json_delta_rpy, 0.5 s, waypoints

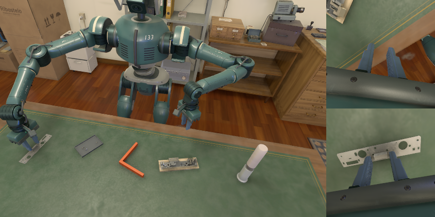R 564 -394 32, 1 0 -100, 99 -12 1, 34. L 369 300 130, -1 0 -100, -77 -64 0, 25. Base. Camera 997 259 796, -73 -9 -68, -17 98 6

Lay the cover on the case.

{"right": {"position": {"x": 0.0, "y": 0.0, "z": -16.0}, "rotation": {"roll": 0.0, "pitch": -0.1, "yaw": 0.1}}, "left": {"position": {"x": -0.5, "y": 0.2, "z": 1.5}}, "base": {"forward": 0.0, "left": 0.8, "turn_left": 0.0}}
